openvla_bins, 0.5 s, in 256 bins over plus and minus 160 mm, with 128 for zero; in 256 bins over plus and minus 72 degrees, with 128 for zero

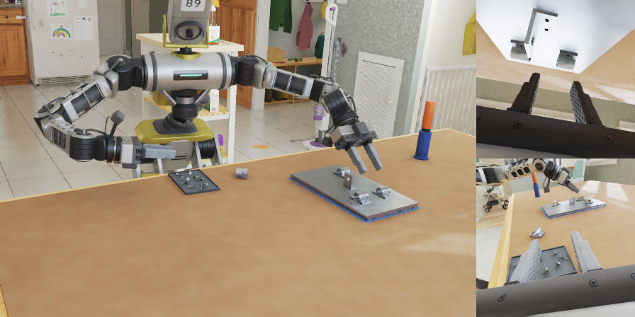R -174 -16 1264, 96 6 28, 26 22 -94, 44. L 343 22 1301, 35 85 -39, 87 -15 47, 44. Base. Camera 1285, 4 -94 -34

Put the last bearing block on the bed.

128 128 128 128 128 128 102 44 105 151 152 143 137 103 128 128 128
